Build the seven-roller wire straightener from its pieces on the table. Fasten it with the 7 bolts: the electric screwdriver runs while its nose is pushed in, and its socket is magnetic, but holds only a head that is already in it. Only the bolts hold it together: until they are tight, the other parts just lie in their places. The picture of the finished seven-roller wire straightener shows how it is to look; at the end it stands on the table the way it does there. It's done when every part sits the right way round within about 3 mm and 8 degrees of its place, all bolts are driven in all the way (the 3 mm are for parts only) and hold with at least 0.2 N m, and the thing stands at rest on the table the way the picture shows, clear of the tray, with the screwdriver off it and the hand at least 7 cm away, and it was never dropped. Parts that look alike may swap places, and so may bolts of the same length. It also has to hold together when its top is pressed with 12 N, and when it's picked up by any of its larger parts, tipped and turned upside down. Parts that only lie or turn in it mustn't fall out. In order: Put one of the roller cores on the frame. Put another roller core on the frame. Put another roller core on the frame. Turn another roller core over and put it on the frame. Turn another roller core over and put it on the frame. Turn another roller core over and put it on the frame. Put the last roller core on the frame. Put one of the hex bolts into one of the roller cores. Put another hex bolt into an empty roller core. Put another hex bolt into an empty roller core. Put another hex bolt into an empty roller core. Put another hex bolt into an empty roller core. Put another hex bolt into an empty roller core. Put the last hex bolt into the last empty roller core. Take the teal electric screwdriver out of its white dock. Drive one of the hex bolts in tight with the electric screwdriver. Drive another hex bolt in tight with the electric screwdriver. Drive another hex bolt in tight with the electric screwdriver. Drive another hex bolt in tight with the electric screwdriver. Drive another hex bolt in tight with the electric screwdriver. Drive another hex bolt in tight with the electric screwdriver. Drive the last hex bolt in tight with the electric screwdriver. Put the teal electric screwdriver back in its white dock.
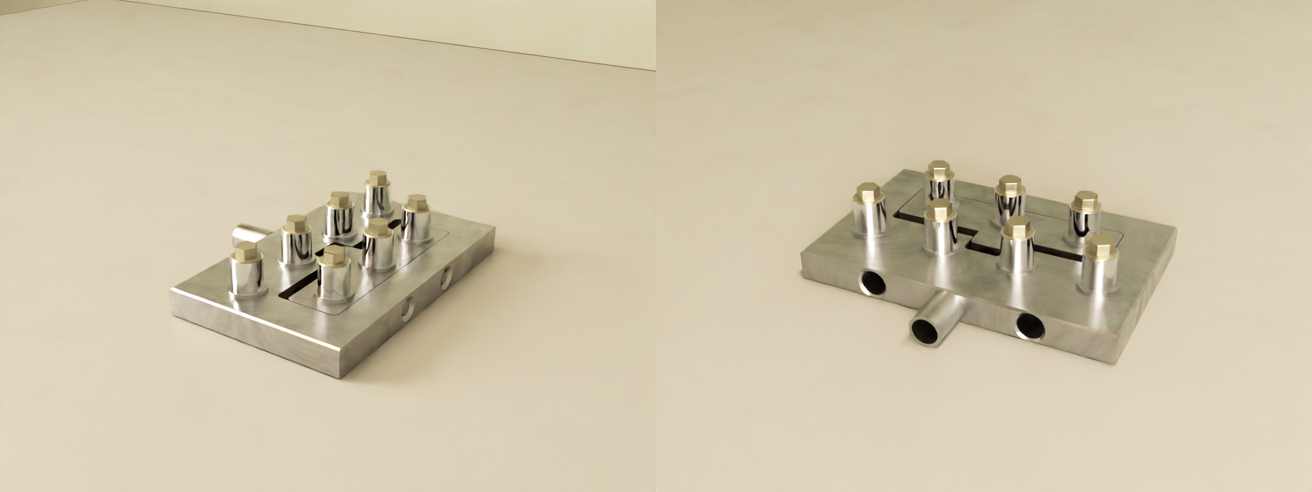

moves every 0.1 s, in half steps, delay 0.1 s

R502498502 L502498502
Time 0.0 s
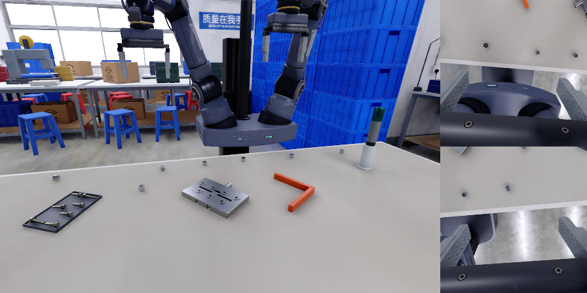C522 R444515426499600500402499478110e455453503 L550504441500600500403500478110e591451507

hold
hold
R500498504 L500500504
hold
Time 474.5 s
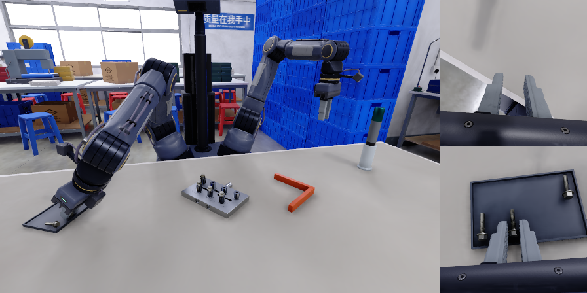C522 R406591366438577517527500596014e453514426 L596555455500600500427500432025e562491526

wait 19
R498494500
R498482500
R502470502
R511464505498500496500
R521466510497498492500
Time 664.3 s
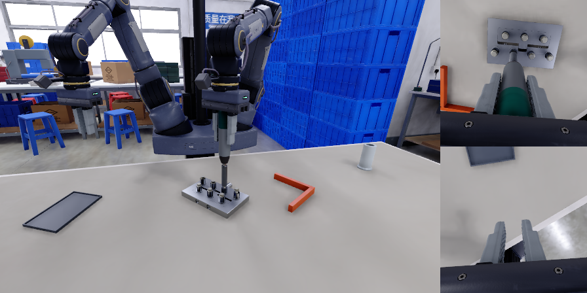C522 R400553410499600500405499530020e406455477 L502552385500600499422500562031e534470454

hold
L502510504
hold
L502510504
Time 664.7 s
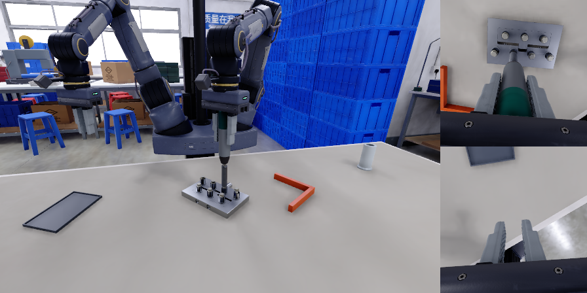C522 R400553410499600500405499530020e406455477 L502552385500600499422501562031e534470454

L504510504
L504510504
L502510504
L502510504
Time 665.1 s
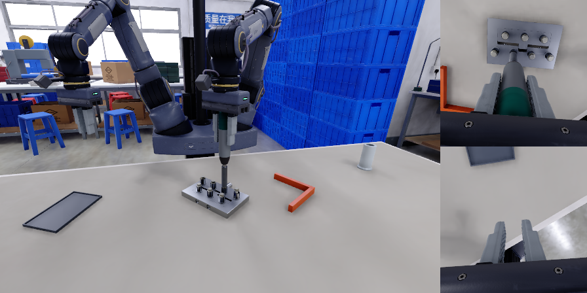C522 R400553410499600500405499530020e406455477 L502553385500600499422500562031e534470454

hold
hold
hold
hold
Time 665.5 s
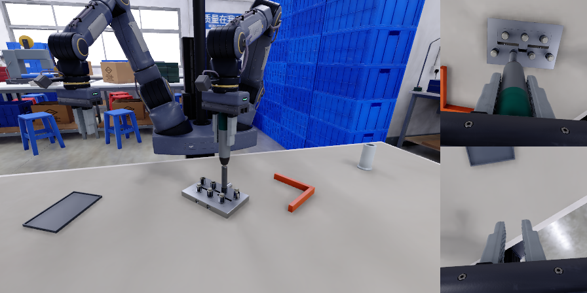C522 R400553410499600500405499530020e406455477 L502553385500600499422500562031e534471454

hold
L502508504
L502510504
hold
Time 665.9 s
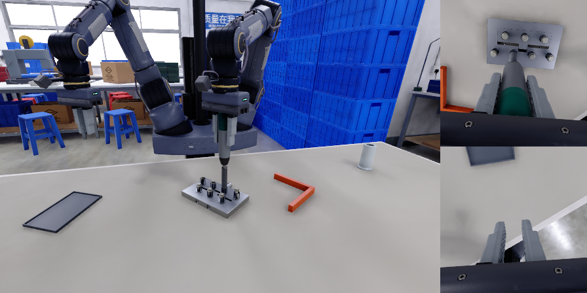C522 R400553410499600500405499530020e406455477 L502553385500600499422500562031e534471454

L502510504
L504510504
L502512504
hold
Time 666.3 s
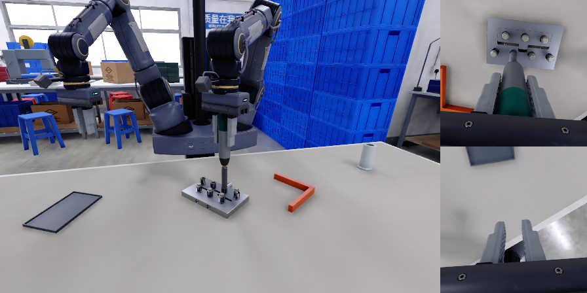C522 R400553410499600500405499530020e406455477 L502553385500600499421500562031e534471454

hold
hold
hold
hold
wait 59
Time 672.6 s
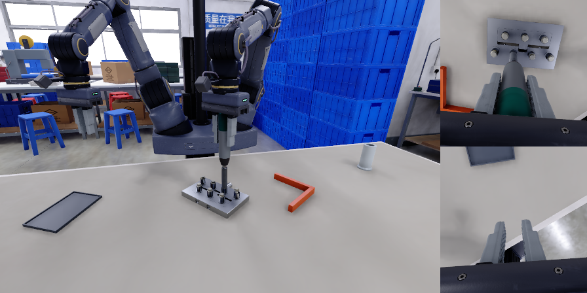C522 R400553410499600500405499530020e406455477 L502553385500600499422500562031e534471454

hold
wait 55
L502508504
L502500504
L504486502
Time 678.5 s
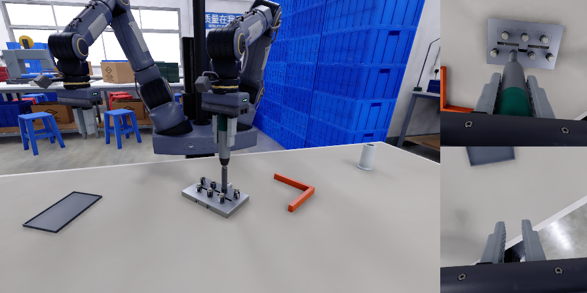C522 R400553410499600500405499530020e406455477 L502553385500600499422500562031e534471454

L513466492
L524456483
L537466474
L537486472
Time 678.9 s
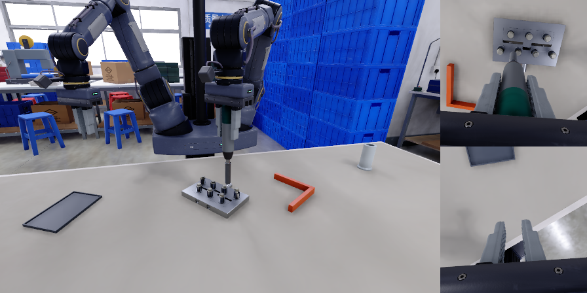C522 R400553410499600500405499530020e406455477 L505547383500600500422500562031e535471454

L528502479
L515504488
L506502497
hold
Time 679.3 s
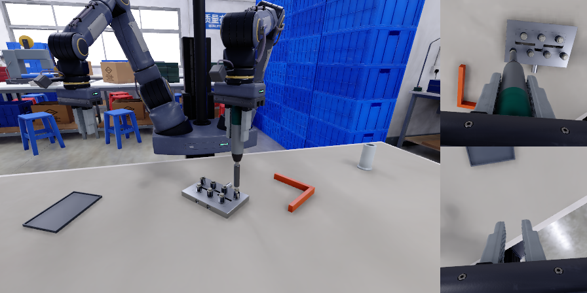C522 R400553410499600500405499530020e406455477 L510548379500600500422500562031e536473451

L502496502
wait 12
L500498502
L500504504
L500508504
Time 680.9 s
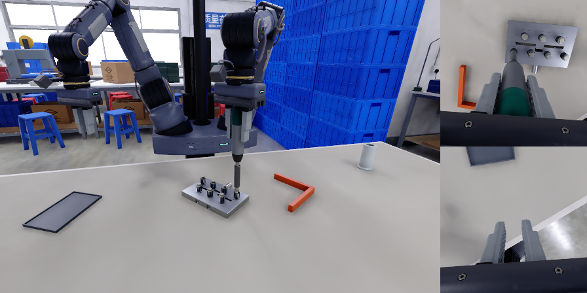C522 R400553410499600500405499530020e406455477 L510548378500600500422500562031e536473451

L500508502
L500508502
L500510502
L502512504
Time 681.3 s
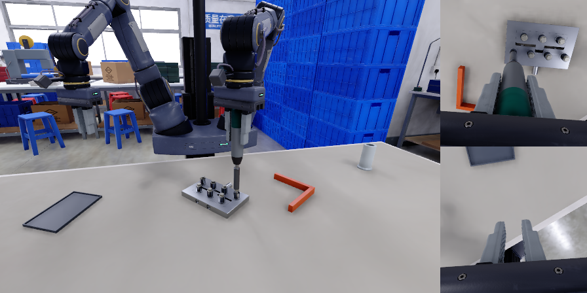C522 R400553410499600500405499530020e406455477 L510550378500600500422500562031e536473451

hold
hold
hold
L503508506
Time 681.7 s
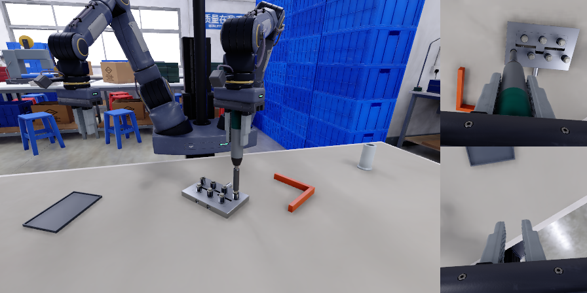C522 R400553410499600500405499530020e406455477 L510551378500600499422500562031e536474451

L502506504
hold
L500504500
L500506500
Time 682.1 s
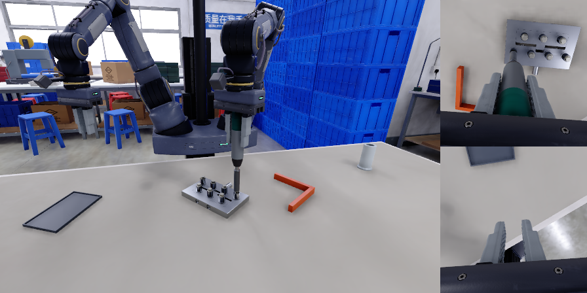C522 R400553410499600500405499530020e406455477 L510551379500600500422500562031e536474451

hold
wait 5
L500506502
L500508502
L500510502
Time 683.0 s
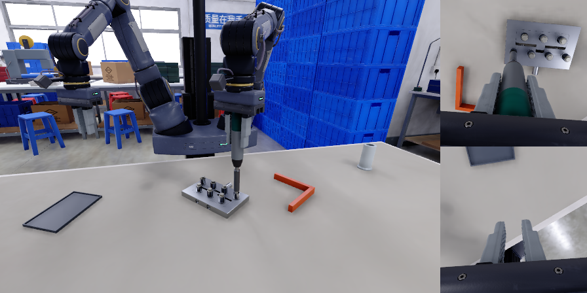C522 R400553410499600500405499530020e406455477 L510552379501600500422500562031e536474450

hold
L502510502
L502510502
hold
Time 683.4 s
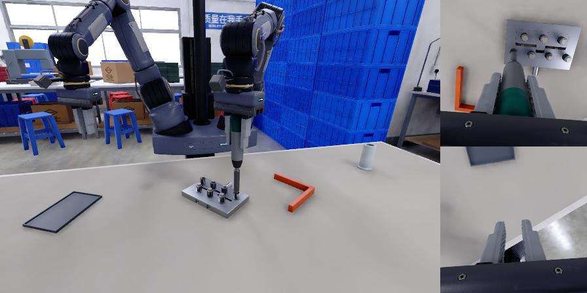C522 R400553410499600500405499530020e406455477 L510552379500600500422500562031e536474450

L500510502
L500510502
L500510502
hold
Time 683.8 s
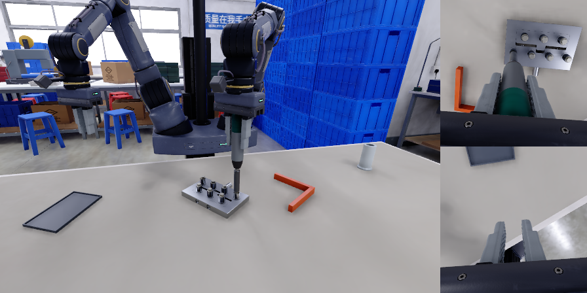C522 R400553410499600500405499530020e406455477 L510553379500600500422500562031e536474450

L500512502
hold
hold
hold
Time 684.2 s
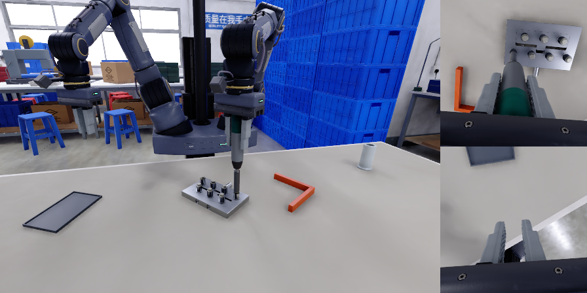C522 R400553410499600500405499530020e406455477 L510553379500600500422500562031e536474450

hold
L500512502
hold
hold
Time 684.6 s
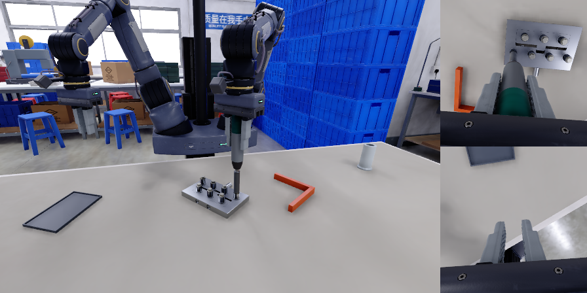C522 R400553410499600500405499530020e406455477 L510553379500600500422500562031e536474450

hold
L500512500
hold
hold
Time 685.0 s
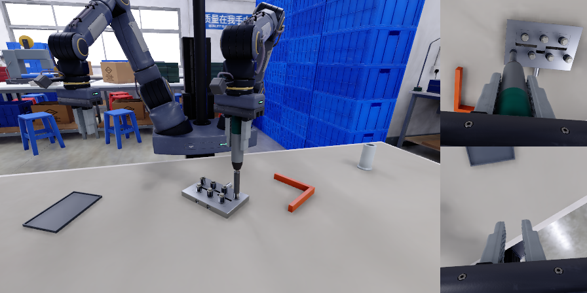C522 R400553410499600500405499530020e406455477 L510553379501600500422500562031e536474450

hold
L500510502
hold
hold
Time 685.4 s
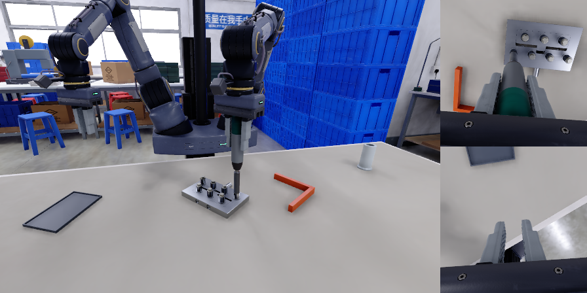C522 R400553410499600500405499530020e406455477 L510554379501600500421500562031e536474450

hold
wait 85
L500506502
L502498502
L502480502
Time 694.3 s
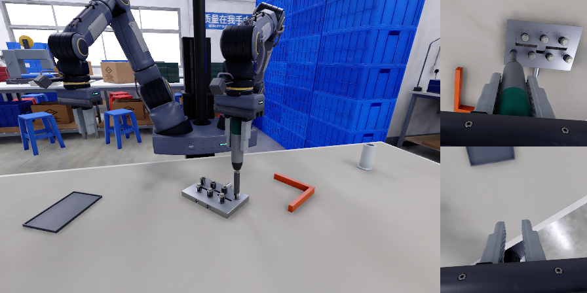C522 R400553410499600500405499530020e406455477 L510553379501600500422500562031e536474450

L506458503
L526440513498492500500
L558438532498480500500
L588452544500472500500
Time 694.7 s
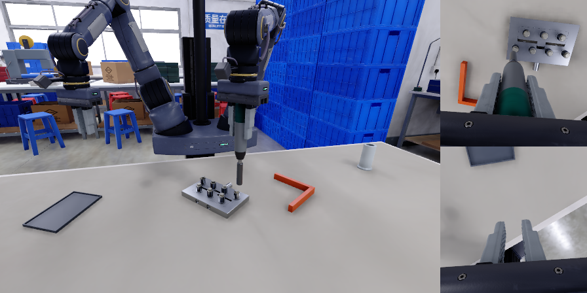C522 R400553410499600500405499530020e406455477 L513545380500600499419501559031e537472453

L600468547500468500500
L602482545500466500500
L602490547500466500500
L602492549500466500500
